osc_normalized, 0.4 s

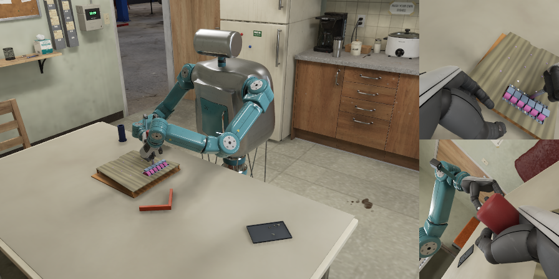R 408 -58 171, -49 87 -2, 87 49 -6, 0, tips 35 65 102, 20 39 66, 6 39 65. L 510 35 179, -66 -34 -68, -74 44 50, 14, tips 15 -26 124, 15 -68 125, 7 -44 74. Base. Camera 1224 1242 899, -58 -69 -43, -75 66 -3

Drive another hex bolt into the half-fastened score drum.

[-0.006, 0.007, -0.009, 0.000, 0.000, 0.000, 1.00, 0.000, 0.000, 0.000, 0.000, 0.000, 0.000, -0.001, -0.006, -0.006, 0.000, 0.000, 0.000, 0.000, 0.000, 0.000, 0.70, 0.000, 0.000, 0.000, 0.000, 0.000, 0.000, 0.000, 0.000, 0.000, 0.000, 0.000, 0.000]
